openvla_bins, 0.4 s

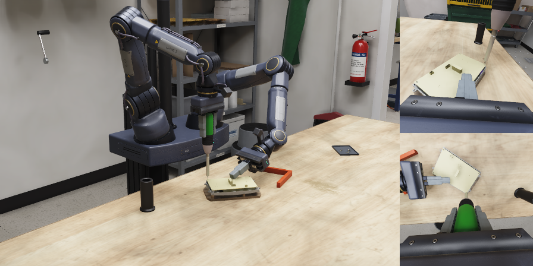R 25 -3 1583, 1 96 28, -69 21 -69, 36. L 114 140 1636, -70 52 -49, -66 -22 72, 0. Base. Camera 644, 0 -96 -28

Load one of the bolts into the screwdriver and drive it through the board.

128 133 129 128 128 128 68 128 128 128 128 128 128 0 128 128 128
